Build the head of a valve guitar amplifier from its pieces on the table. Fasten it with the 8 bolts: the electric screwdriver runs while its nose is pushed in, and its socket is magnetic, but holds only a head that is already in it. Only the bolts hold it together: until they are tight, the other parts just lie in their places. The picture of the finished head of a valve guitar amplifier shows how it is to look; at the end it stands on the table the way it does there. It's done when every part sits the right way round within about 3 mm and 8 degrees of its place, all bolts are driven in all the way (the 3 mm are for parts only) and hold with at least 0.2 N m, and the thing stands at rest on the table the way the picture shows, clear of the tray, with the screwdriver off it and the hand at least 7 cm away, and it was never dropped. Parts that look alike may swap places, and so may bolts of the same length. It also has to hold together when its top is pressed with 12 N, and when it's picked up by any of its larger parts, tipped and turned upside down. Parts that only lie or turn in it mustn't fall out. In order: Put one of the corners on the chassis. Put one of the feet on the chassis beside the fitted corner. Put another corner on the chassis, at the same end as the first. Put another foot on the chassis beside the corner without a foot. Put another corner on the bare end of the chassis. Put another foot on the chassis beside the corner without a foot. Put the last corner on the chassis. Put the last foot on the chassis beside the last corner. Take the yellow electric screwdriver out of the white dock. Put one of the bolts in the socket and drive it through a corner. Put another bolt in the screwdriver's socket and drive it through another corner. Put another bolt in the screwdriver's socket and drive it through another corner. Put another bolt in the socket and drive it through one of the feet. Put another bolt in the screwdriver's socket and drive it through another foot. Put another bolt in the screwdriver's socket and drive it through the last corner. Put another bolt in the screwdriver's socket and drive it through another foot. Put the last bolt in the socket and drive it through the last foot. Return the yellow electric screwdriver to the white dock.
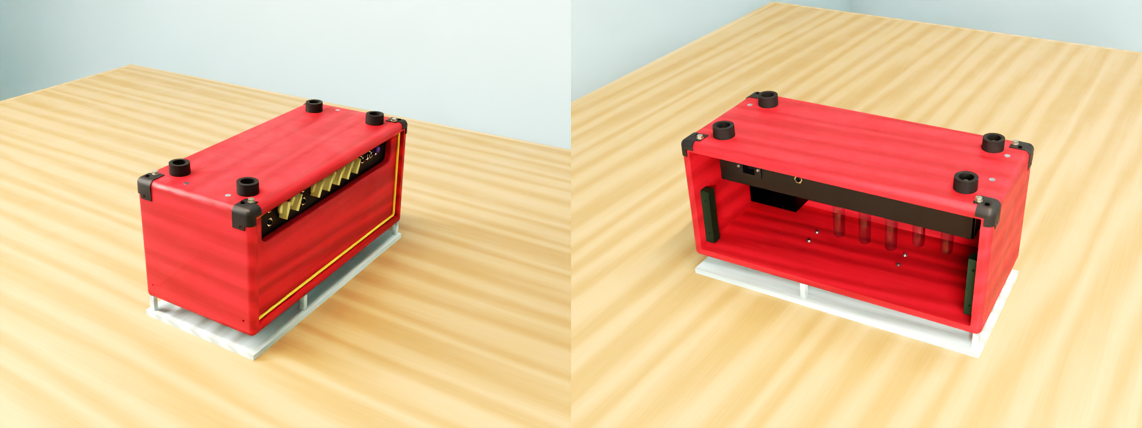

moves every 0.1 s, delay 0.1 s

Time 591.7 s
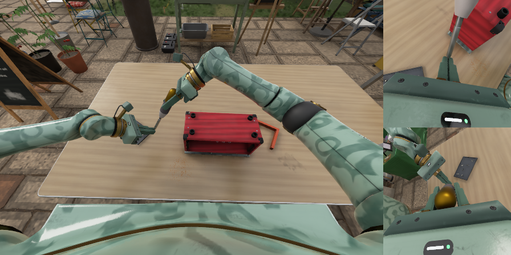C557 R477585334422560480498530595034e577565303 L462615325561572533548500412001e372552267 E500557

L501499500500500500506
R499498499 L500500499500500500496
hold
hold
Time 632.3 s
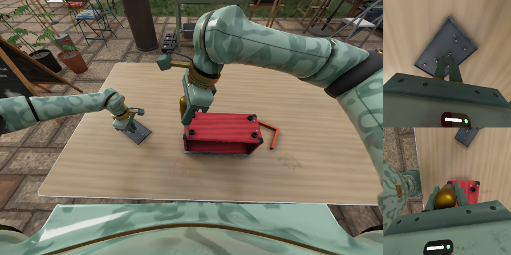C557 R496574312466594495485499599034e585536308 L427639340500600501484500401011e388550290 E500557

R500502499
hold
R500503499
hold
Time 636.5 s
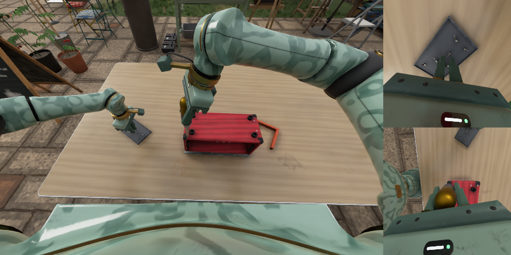C557 R496574312466594496485499599034e586537308 L427639340500600501484500401011e388550290 E500557

R499497499
R499491499
R500485499
R500480499
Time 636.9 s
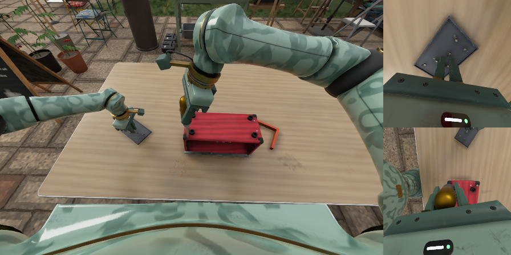C557 R496573312466594495485499599034e585535308 L427639340500600500484500401011e388549290 E500557

R500483499
R500490499
R500495500
hold
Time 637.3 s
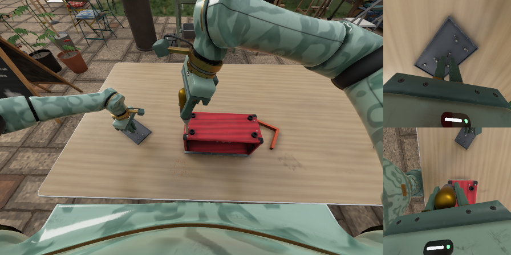C557 R496567312466594495485499599034e585531308 L427639340500600500484500401011e388549290 E500557

hold
hold
hold
hold
hold
R500499499
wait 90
L500500499500501500500
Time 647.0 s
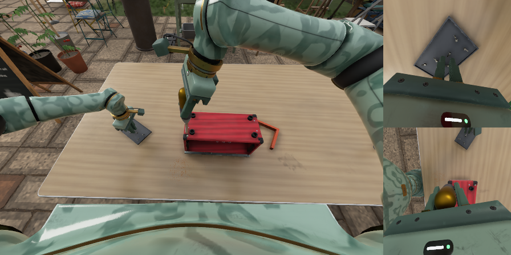C557 R496567312466594495485499599034e585531308 L427639340500600500484500401011e388550290 E500557

L500501500500508500500
L500503500500515500500
L500503500500518500500
L500503499500518500500
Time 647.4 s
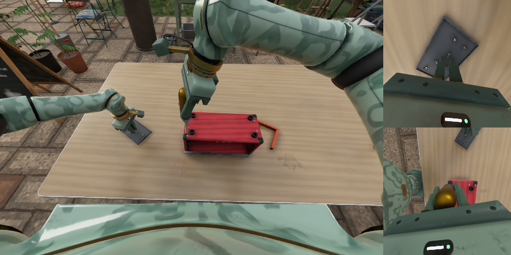C557 R496567312466594495485499599034e585531308 L427640340500600500470500405011e389550290 E500557

L500503499500515500500
L501503500500511500500
L501503500500506500500
L500503499
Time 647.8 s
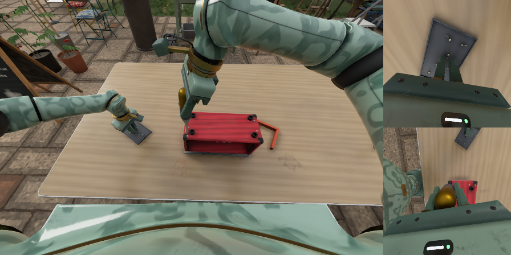C557 R496567312466594495485499599034e585531308 L427642340500600500451500413011e389550291 E500557

L500502500
L501502500
hold
L500502499
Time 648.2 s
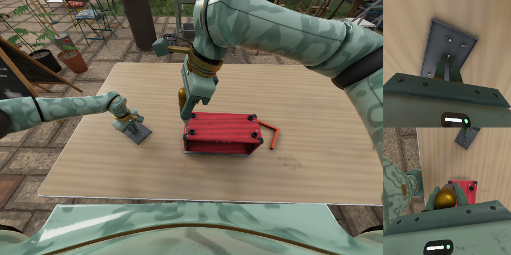C557 R496567312466594495485499599034e585531308 L428643340500600500451500413011e390550291 E500557

L499502499
L500502499
L500502500
L500499500
hold
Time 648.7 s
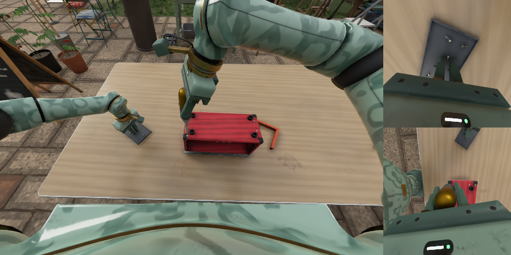C557 R496567312466594495485499599034e585531308 L427643341500600500451500413011e390551291 E500557

hold
L500500499
hold
hold
hold
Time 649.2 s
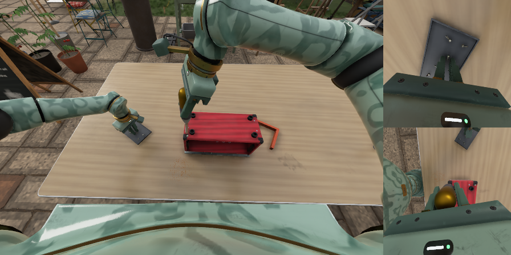C557 R496567312466594495485499599034e585531308 L427643341500600500451500413011e390551291 E500557

hold
L500500499500500500489
hold
hold
hold
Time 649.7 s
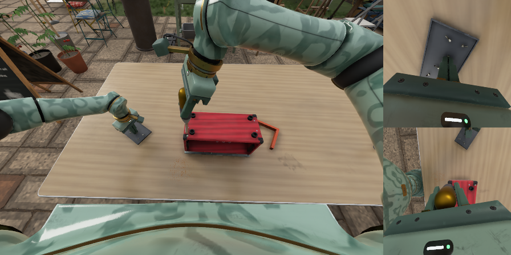C557 R496567312466594495485499599034e585531308 L427643340500600500451500413001e390551291 E500557

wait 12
L501499499
R499496500500501500500 L501496499
R499493501499503501500 L502492499500499499500
R498493505496509502500 L507486496500494495500
R497495511493517503500 L514481493500489491500
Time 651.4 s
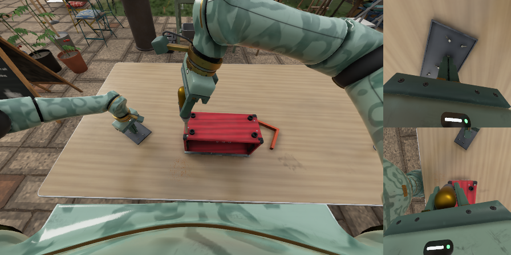C557 R496565312465594495487500599034e585530308 L428642340500600500451500413001e389550291 E500557

R494500519489527504500 L522477489500483485500
R491505524486535506500 L530475486500477480500
R490510528483540508500 L536475484500473477500
R490512530481543508500 L539474483500471475500
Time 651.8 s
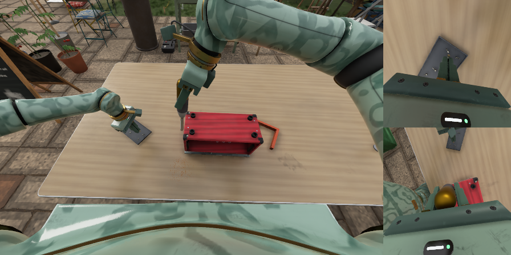C557 R493566320457590495523516596034e586530308 L437633336520598503475508403001e383549284 E500557

R490514530480543509500 L539473484501470474500
R489515529481541509500 L538472484501470475500
R489515525484535508500 L534474486500473477500
R489516518487528506500 L529477488500478480500
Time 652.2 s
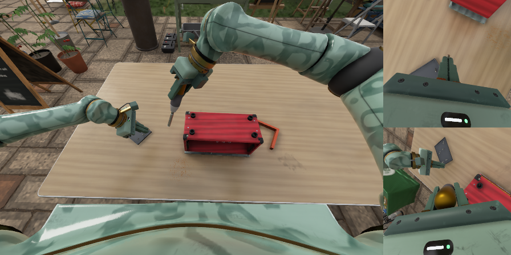C557 R488572333445583501569545557034e586536308 L453622329549585519522509403001e375551273 E500557

R489516509491518504500 L521483491500484485500
R490514501495509502500 L513490493500490490500
R493510497499504501500 L506496496500495495500
R495505497 L503498499
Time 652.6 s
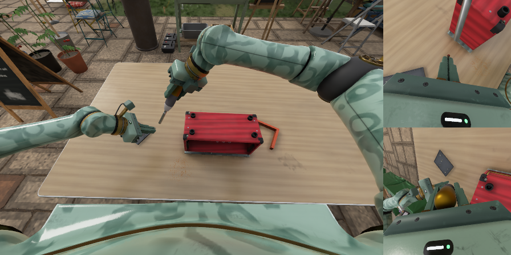C557 R483579338441580506578556528034e583540308 L462614325560573532547501412001e373553267 E500557

R498502498
hold
hold
hold
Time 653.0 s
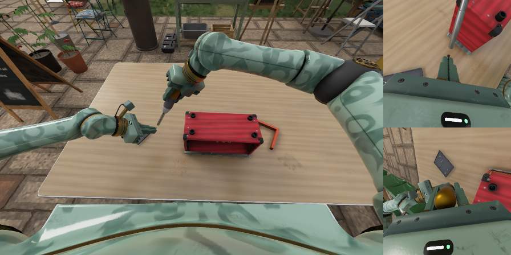C557 R482581338441580507578556527034e583541308 L463614325561572533548500412001e373554267 E500557

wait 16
R500499499
R499501498499500501500
R498502498
R497502498
R496502498
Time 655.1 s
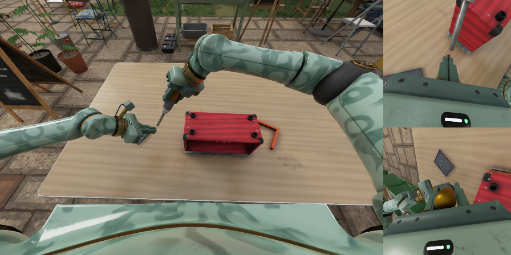C557 R482582338440580506578557526034e582542308 L463614325561572533548500412001e373554267 E500557

R496503497
R498502497 L500499499
R499502498
R499501498
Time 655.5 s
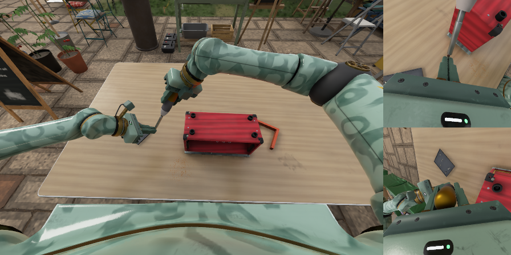C557 R480583337440580506578557526034e581542308 L463614325561572533548500412001e373554267 E500557

R498501498
R498501498
R499501498
R499502498
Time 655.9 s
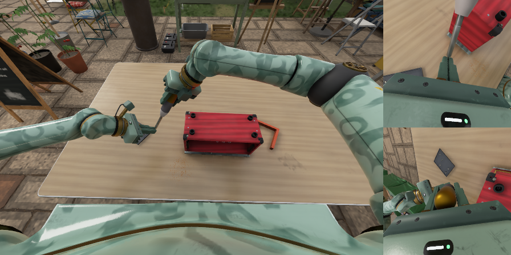C557 R479584337440580506578557527034e581543309 L463614325561572533548500412001e373554267 E500557

R501498499 L500498499
R501498500
L500499500
hold
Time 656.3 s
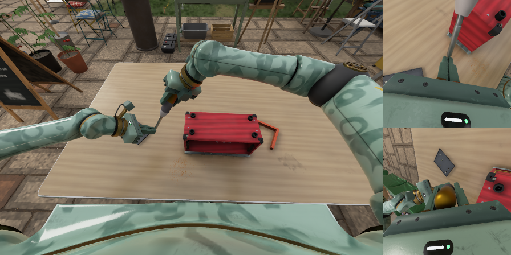C557 R479584336440580506578557527034e581543308 L463614325561572533548500412001e373553266 E500557

hold
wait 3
R501500499499499500500
hold
R500501499
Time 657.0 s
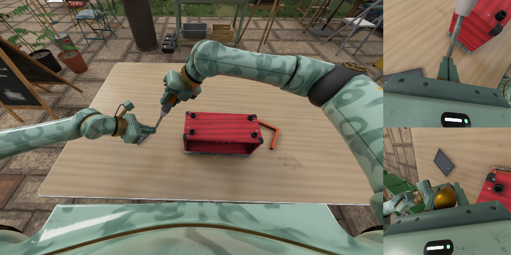C557 R479585337440580506578557527034e581543309 L463614325561572533548500412001e373554266 E500557

R499500500500500500500
R498499500
hold
R499498498
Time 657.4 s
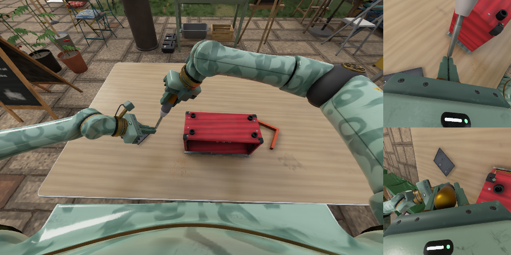C557 R479585337440580505578557527034e580543309 L463614325560573533548500412001e373554266 E500557

R500499497
R501499496
R502500497
R502501499
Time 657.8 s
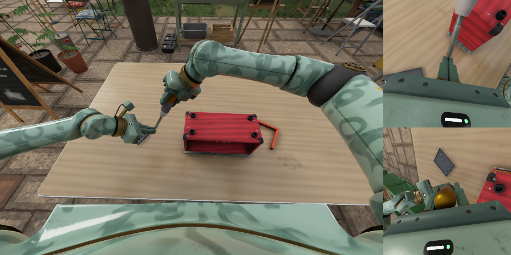C557 R479585336440580506578557527034e581543309 L463614325561572533548500412001e373554266 E500557

R501501501501496501500
R499500501505491503500
R498499500508488504500
R497498499509487505500
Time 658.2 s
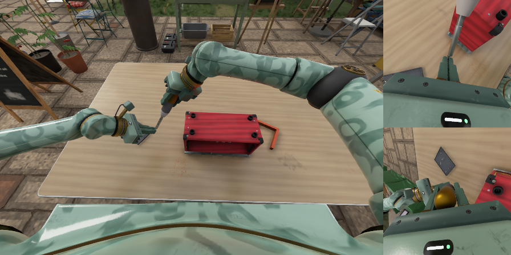C557 R479585336438578504575557533034e581545308 L463614325560573533548500412001e373554266 E500557

R498497498509486505500
R498497498509486505500
R499499497508486505500
R499499497508486506500
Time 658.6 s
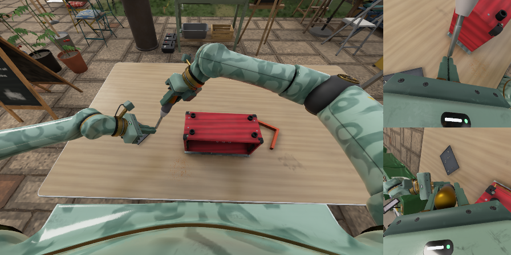C557 R479584336433574501562556555034e582549307 L463614325560572533548500412001e373554266 E500557

R500499498508486505500
R500499499509486505500
R499499499509486505500
R499500499508486505500
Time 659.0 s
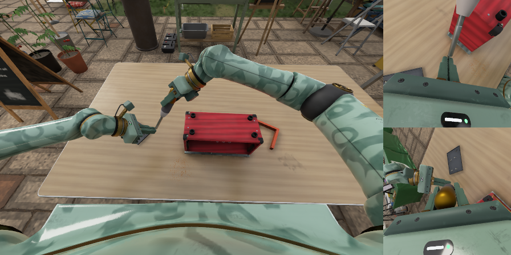C557 R479584336427569495544552573034e583554305 L463614325560572533548500412001e373554266 E500557

R499499499508487505500
R499499498509487505500
R499498498509486505500
R499499498509486505500
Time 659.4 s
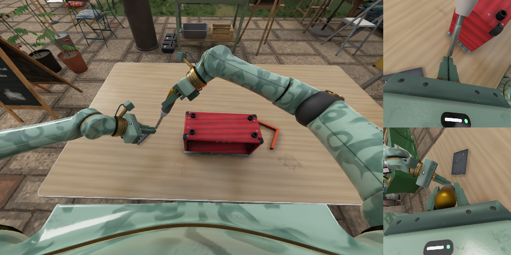C557 R479584335424564489524544587034e582558304 L463614325560572533548500412001e373554266 E500557

R499499498509486505500
R499499497508487505500
R499500498506490504500
R500500499503495502500
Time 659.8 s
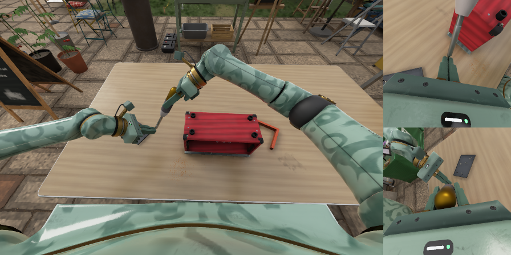C557 R478583335423561481502533594034e579561304 L463614325560573533548500412001e373554266 E500557

R500500499
hold
hold
hold
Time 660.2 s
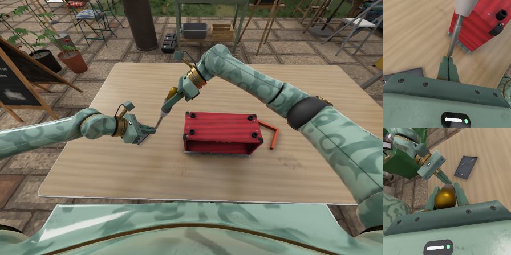C557 R478584334423560479498530595034e578562304 L463614325560573533548500412001e373554266 E500557

hold
Re495508497
hold
hold
hold
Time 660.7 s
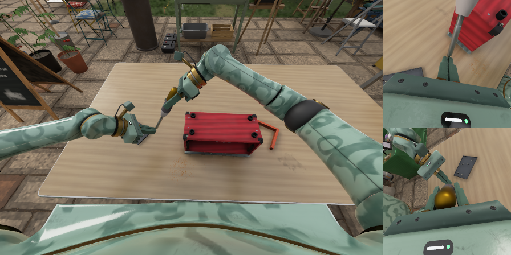C557 R479584335423560479498530595034e577564303 L463614325560573533548500412001e373554267 E500557

hold
hold
hold
R499499499
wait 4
R499499500
R498499500
R498498499
